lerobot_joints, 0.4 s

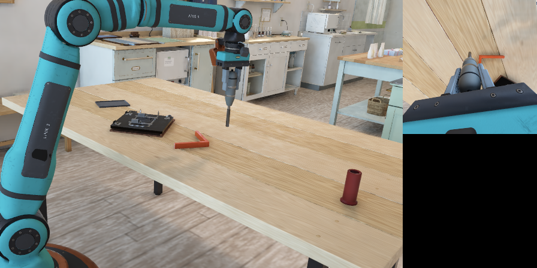R joints 13 12 81 0 86 -88, 766 -165 996, 0 -1 -100, -97 26 0, 37. Base. Camera -368 -1021 1297, 72 62 -32, 67 -74 7
{"j1.pos": 13.1, "j2.pos": 12.3, "j3.pos": 81.2, "j4.pos": -0.3, "j5.pos": 86.3, "j6.pos": -88.3, "grip.pos": 33, "forward.pos": 0.0, "left.pos": 0.0, "turn_left.pos": 0.0}

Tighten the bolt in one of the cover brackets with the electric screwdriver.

{"j1.pos": 4.4, "j2.pos": 11.4, "j3.pos": 82.6, "j4.pos": 0.0, "j5.pos": 85.8, "j6.pos": -79.6, "grip.pos": 24, "forward.pos": 0.0, "left.pos": 0.1, "turn_left.pos": 0.0}
